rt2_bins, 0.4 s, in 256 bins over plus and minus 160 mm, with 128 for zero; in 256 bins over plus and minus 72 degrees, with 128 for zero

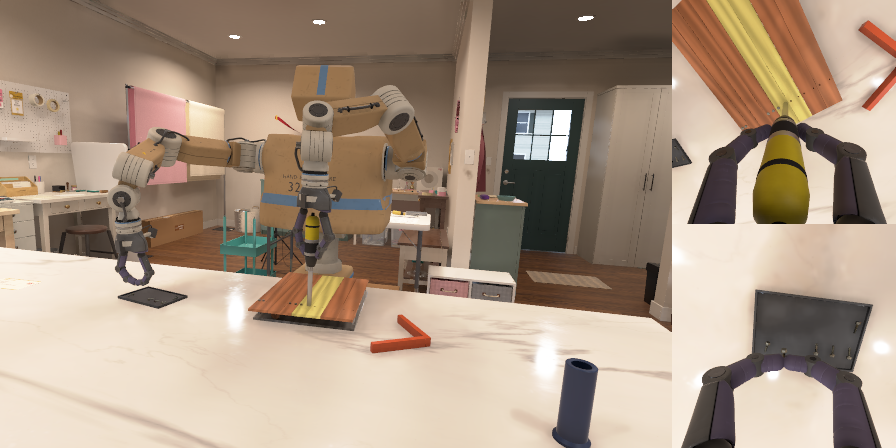R 459 -379 35, -11 1 -99, 11 99 0, 0, tips 0 -7 129, 0 7 130. L 457 94 171, -4 -3 -100, 42 90 -4, 25, tips 0 21 145, 0 -20 146. Base. Camera 1320 360 378, -96 -24 -16, -24 97 4

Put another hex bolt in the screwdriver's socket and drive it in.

0 98 147 167 128 128 54 255 128 128 128 128 128 128 135 143 128 114 135 128 235 128 128 128 128 128 128 128 128 128
